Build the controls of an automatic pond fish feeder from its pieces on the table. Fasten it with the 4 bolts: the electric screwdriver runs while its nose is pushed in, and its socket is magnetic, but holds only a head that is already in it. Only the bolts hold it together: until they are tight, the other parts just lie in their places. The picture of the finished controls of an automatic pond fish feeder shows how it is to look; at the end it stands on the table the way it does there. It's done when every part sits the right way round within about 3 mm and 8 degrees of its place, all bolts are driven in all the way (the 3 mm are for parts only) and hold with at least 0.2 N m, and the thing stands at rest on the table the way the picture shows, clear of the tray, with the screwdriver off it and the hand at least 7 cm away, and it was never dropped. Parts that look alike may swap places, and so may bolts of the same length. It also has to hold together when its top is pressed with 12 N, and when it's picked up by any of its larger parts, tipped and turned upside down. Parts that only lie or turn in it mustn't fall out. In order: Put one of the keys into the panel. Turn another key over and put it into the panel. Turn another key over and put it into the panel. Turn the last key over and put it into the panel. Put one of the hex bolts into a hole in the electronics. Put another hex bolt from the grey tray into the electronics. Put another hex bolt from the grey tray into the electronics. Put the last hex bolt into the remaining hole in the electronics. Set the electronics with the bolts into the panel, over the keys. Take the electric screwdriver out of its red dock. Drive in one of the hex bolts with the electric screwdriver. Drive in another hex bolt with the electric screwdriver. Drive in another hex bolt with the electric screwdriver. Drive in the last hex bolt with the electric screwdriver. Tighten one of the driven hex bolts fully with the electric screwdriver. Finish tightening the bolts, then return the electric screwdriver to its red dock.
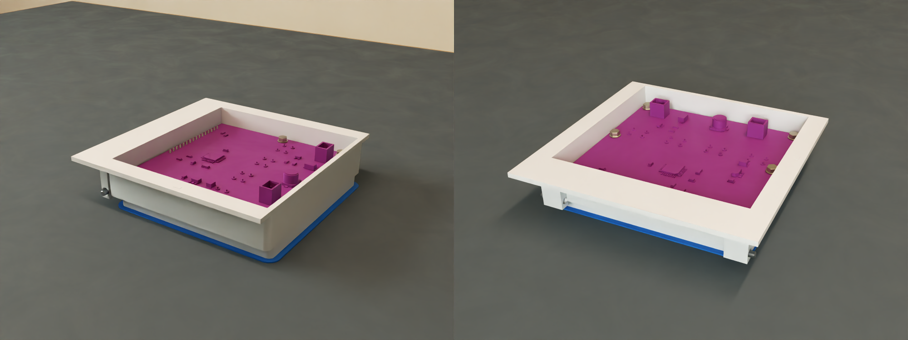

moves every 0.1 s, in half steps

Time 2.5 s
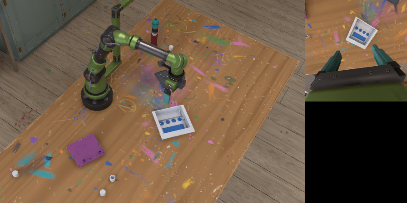C554 R543841508500600500556501583094e472786541

hold
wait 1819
R498492498
R495484495500502500500
R482494478500508500500
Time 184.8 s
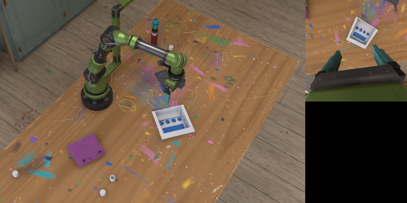C554 R542839507500600499556501583094e472786541

R466514457500514500460
R452534444500518500460
R444544440500522500460
R443548438500522500500
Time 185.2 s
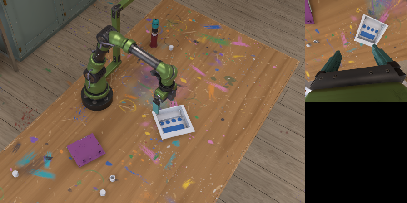C554 R531846495500600500568500573091e468785540

R441548434500522500500
R441552434500522500460
R443554436500522500472
R445556438500522500500
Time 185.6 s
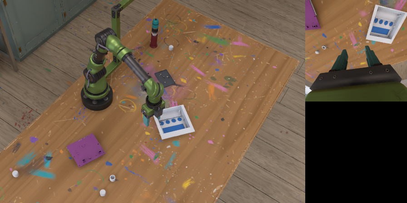C554 R518858480500600500579500561054e467785537

R445558438500522500500
R445560438500522500500
R444562440500522502500
R446560441498522502500
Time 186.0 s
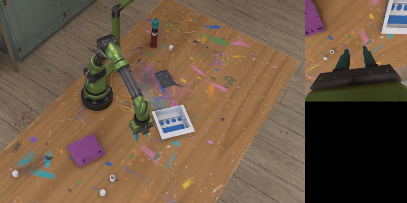C554 R506871467499600500588500547041e469787531

R447556437498522500500
R445554436500524500500
R445552438500522500500
R445554436498522500500
